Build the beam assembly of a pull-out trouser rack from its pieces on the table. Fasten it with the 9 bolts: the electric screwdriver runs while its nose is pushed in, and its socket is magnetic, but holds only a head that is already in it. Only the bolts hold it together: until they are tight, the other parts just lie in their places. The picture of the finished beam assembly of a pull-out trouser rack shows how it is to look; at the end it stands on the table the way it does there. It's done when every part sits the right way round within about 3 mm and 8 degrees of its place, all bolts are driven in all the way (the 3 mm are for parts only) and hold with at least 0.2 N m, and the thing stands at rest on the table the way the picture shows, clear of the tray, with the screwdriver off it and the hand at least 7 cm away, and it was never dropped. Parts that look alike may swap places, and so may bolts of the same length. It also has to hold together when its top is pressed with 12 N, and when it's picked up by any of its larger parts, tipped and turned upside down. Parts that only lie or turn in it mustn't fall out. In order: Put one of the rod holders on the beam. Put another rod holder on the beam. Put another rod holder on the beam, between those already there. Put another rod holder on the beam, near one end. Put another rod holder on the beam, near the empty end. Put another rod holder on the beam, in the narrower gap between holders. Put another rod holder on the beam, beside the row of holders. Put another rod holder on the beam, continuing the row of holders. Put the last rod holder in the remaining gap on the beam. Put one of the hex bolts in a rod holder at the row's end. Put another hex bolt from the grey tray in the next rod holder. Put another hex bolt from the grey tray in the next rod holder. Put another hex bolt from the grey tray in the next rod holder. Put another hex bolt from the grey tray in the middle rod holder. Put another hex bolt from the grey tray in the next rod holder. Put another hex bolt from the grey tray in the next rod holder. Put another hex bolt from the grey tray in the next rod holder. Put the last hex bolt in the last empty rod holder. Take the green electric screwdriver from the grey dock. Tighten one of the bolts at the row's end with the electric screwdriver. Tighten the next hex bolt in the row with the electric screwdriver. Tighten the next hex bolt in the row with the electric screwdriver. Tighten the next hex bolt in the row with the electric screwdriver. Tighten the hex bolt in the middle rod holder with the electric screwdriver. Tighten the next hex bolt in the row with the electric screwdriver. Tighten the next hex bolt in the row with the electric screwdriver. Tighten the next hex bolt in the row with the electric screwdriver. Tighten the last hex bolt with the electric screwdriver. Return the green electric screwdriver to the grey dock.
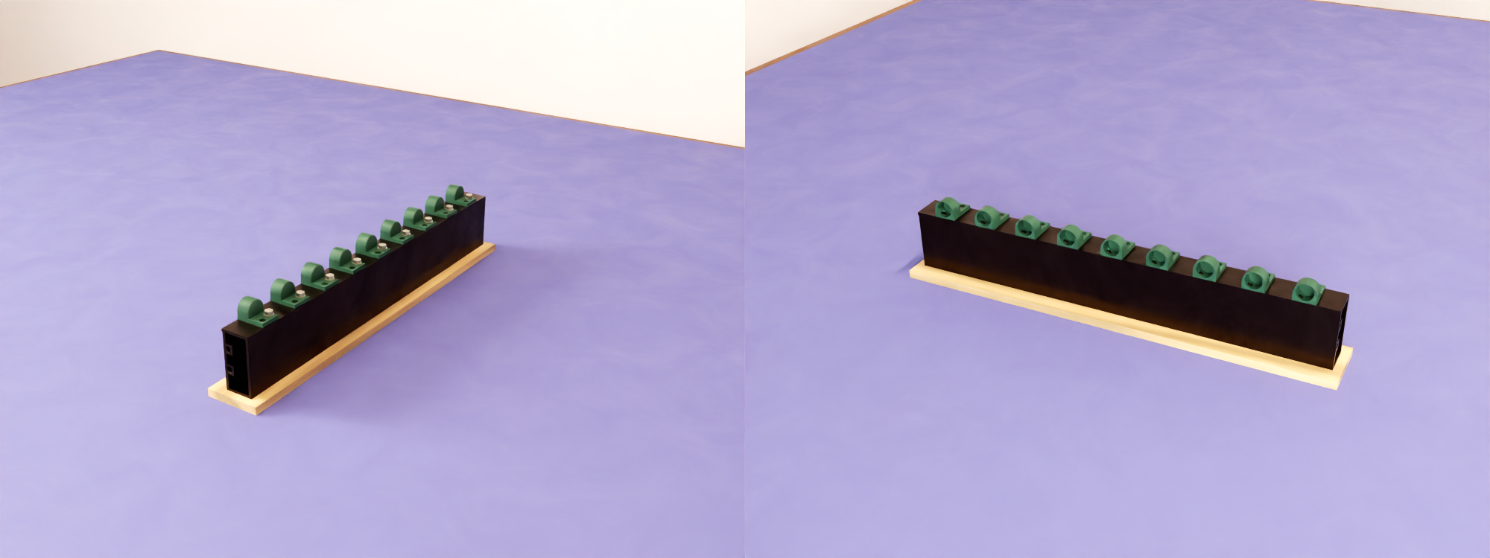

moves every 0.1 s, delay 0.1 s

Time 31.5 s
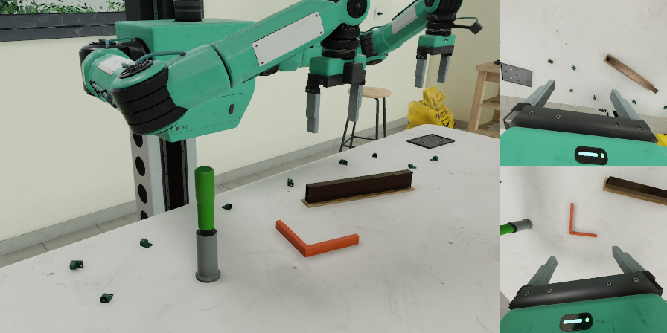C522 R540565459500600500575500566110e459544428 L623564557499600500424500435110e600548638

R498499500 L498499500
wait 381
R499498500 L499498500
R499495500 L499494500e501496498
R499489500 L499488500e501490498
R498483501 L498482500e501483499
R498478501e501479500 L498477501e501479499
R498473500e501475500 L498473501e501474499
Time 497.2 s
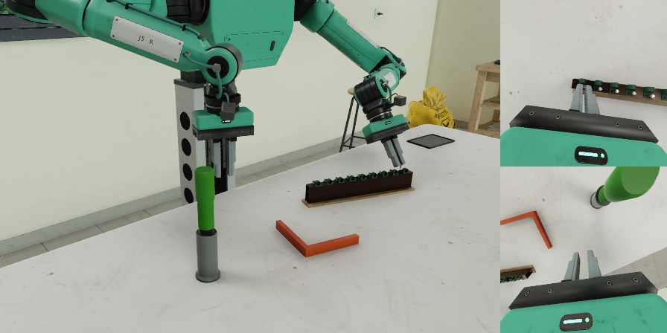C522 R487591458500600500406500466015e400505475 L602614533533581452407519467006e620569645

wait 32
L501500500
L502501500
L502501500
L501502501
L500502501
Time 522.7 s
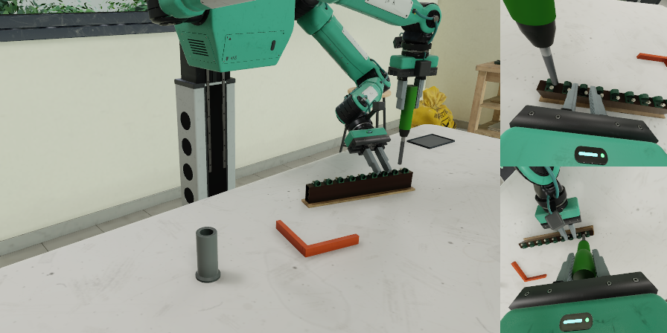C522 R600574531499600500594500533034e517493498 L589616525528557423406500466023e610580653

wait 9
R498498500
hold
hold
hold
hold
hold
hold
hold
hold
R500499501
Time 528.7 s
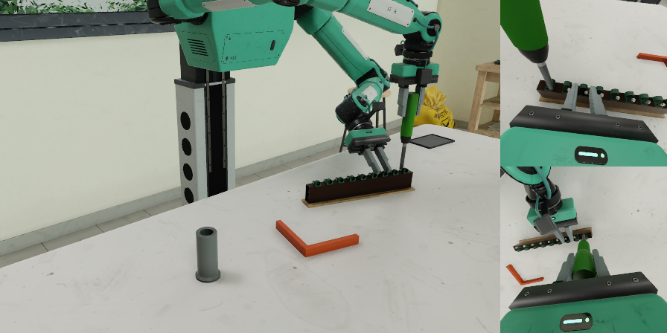C522 R602579532499600500594500533034e519497500 L589616525528557423406500466023e610580653

hold
R498504500
hold
hold
R498504500
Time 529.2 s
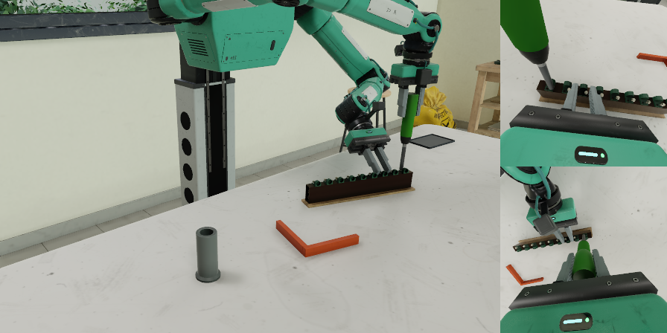C522 R602579532500600500594500533034e519497500 L589616525528557423406500466023e610580653

hold
R498504500
hold
R499505500
hold
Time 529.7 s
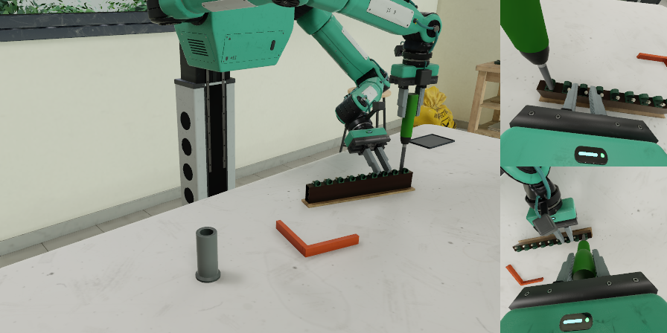C522 R602579532500600500594500533034e519497500 L589616525528557423406500466023e610580653

R498504500
R498504500
hold
hold
R498505500
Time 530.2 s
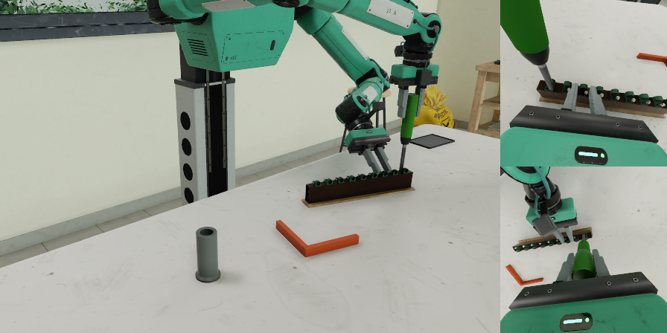C522 R602579532500600501594500533034e519498500 L589616525528557423406500466023e610580653

hold
hold
hold
hold
hold
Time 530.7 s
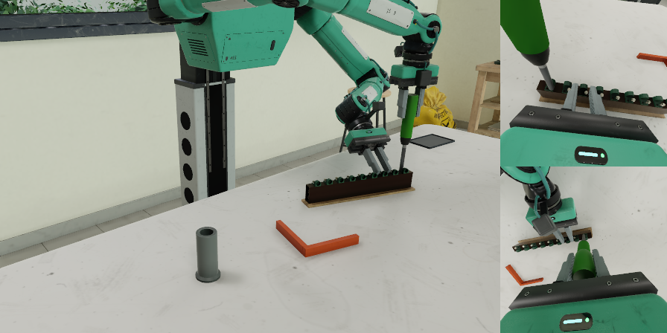C522 R602580532500600501594500533034e519498500 L589616525528557423406500466023e610580653

hold
hold
hold
R499505500
hold
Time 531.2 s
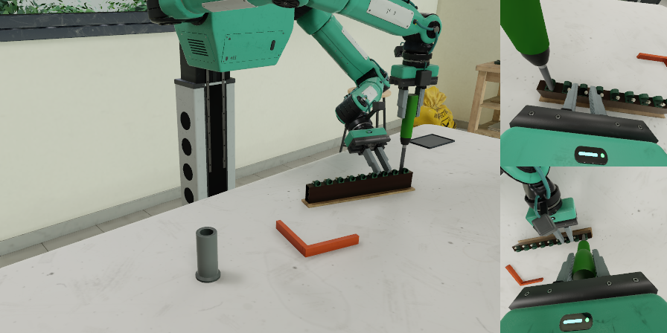C522 R602580532500600501594500533034e519498499 L589616525528557423406500466023e610580653

hold
R498505500
hold
hold
Re486636495
